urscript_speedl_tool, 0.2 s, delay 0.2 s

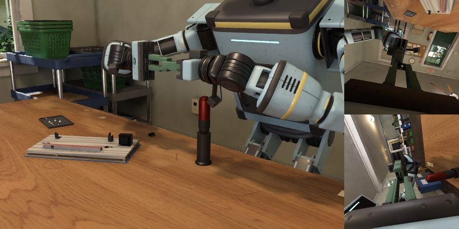R -16 129 1006, 71 2 -71, -1 100 2, 14. L -4 126 978, -71 0 70, -70 0 -71, 22. Base. Camera 409, 0 26 97, 100 0 0

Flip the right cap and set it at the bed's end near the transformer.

speedl(in_tool([0.000, 0.000, 0.000, 0.00, 0.00, 0.00]), a=5) # right
rq_move(255) # right
speedl(in_tool([0.000, 0.000, 0.000, 0.00, 0.00, 0.00]), a=5) # left
rq_move(255) # left
set_base([0.000, 0.000, 0.00])
